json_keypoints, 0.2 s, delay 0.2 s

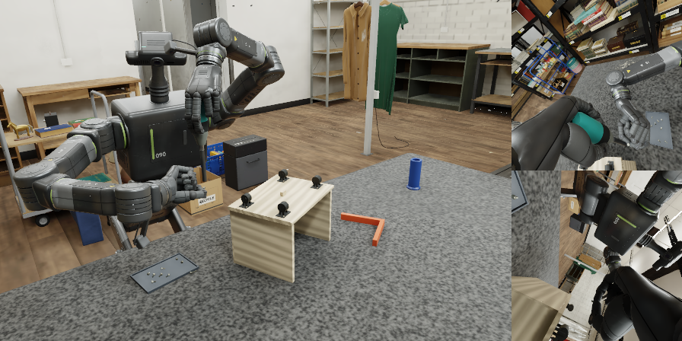R 520 -89 214, 15 96 -22, -99 16 2, 0, tips 18 39 106, 20 51 107, 7 44 66, -10 42 59, -21 41 54. L 527 -93 377, -2 -1 -100, -71 70 1, 29, tips 15 -23 124, 24 -67 125, 7 -67 125, -10 -43 56, -22 -42 51. Base. Camera 1336 -492 600, -77 53 -35, 57 82 -4
{"right": {"points": [501.9, -204.4, 240.1, 530.0, -90.3, 213.8, 510.2, -87.1, 214.3], "thumb": [17.5, 38.7, 106.0], "index": [19.8, 51.4, 107.5], "middle": [6.7, 44.1, 65.9], "ring": [-9.9, 42.0, 59.0], "little": [-21.4, 41.1, 53.6]}, "left": {"points": [529.5, -92.2, 497.4, 509.9, -76.4, 377.6, 544.8, -110.6, 377.3], "thumb": [15.5, -22.7, 124.5], "index": [23.8, -66.5, 125.2], "middle": [6.8, -66.7, 124.9], "ring": [-10.0, -42.5, 56.0], "little": [-21.6, -41.5, 51.1]}, "base": [0.0, 0.0, 0.000]}

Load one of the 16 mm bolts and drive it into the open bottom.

{"right": {"points": [502.1, -204.3, 240.0, 530.2, -90.1, 213.7, 510.4, -86.9, 214.2], "thumb": [17.6, 41.4, 104.6], "index": [20.2, 48.4, 105.6], "ring": [-9.9, 41.7, 59.1], "little": [-21.2, 40.8, 53.8]}, "left": {"points": [528.3, -94.0, 498.0, 518.6, -79.8, 378.0, 534.1, -110.3, 378.0], "thumb": [18.4, -50.6, 115.5], "index": [21.4, -52.0, 120.4], "middle": [6.2, -55.0, 120.7], "ring": [-10.1, -42.0, 56.2], "little": [-21.0, -40.8, 51.4]}, "base": [0.0, -0.1, 0.000]}
